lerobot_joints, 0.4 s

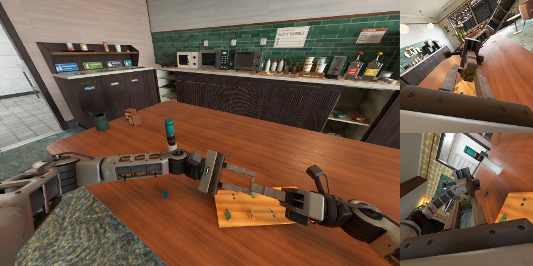R joints 42 48 -60 107 -31 39 -41, 394 -9 142, 0 100 1, 66 1 -75, 22. L joints 54 50 -73 107 -18 36 39, 399 8 149, 0 -100 0, -74 0 -67, 34. Torso joints 306. Base. Head 22 31. Camera 124 33 443, 80 32 -51, 37 -93 0
{"right_j1.pos": 41.9, "right_j2.pos": 47.7, "right_j3.pos": -60.2, "right_j4.pos": 107.3, "right_j5.pos": -30.8, "right_j6.pos": 39.1, "right_j7.pos": -41.3, "right_grip.pos": 20, "left_j1.pos": 53.8, "left_j2.pos": 50.4, "left_j3.pos": -73.4, "left_j4.pos": 107.3, "left_j5.pos": -18.3, "left_j6.pos": 35.7, "left_j7.pos": 39.5, "left_grip.pos": 31, "t1.pos": 305.8, "forward.pos": 0.0, "left.pos": 0.0, "turn_left.pos": 0.0, "pan.pos": 21.8, "tilt.pos": 30.5}

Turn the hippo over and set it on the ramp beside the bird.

{"right_j1.pos": 41.8, "right_j2.pos": 47.7, "right_j3.pos": -60.1, "right_j4.pos": 107.4, "right_j5.pos": -30.7, "right_j6.pos": 39.1, "right_j7.pos": -41.6, "right_grip.pos": 0, "left_j1.pos": 53.6, "left_j2.pos": 50.7, "left_j3.pos": -73.3, "left_j4.pos": 107.2, "left_j5.pos": -18.1, "left_j6.pos": 36.1, "left_j7.pos": 39.4, "left_grip.pos": 44, "t1.pos": 305.8, "forward.pos": 0.0, "left.pos": 0.0, "turn_left.pos": 0.0, "pan.pos": 21.7, "tilt.pos": 30.5}
